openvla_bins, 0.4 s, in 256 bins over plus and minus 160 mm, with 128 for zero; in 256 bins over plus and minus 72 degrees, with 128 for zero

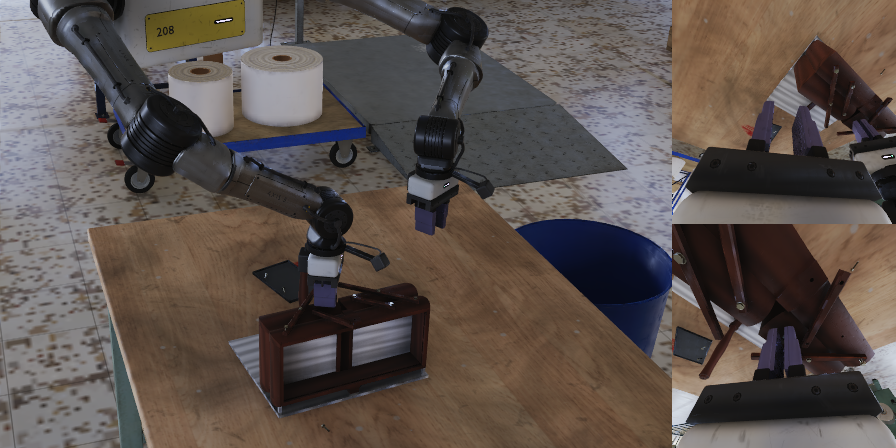R -19 133 1891, -2 88 47, -13 46 -88, 6. L 176 -2 1945, -2 88 47, -62 35 -70, 26. Base. Camera 1174, 2 -89 -46

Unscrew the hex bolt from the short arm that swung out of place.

128 128 128 127 170 150 57 128 128 128 128 128 128 70 128 128 128
